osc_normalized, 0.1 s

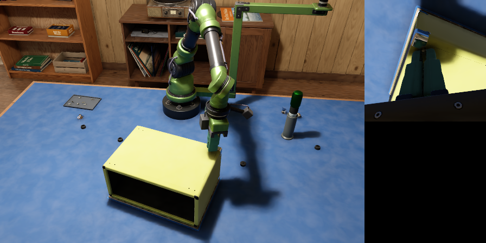R 417 155 165, 2 -6 -100, 96 29 0, 6. Camera 1140 166 814, -78 -11 -61, -13 99 -1

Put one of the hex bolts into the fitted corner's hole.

[-0.017, 0.000, 0.000, 0.003, 0.004, -0.299, 0.99]
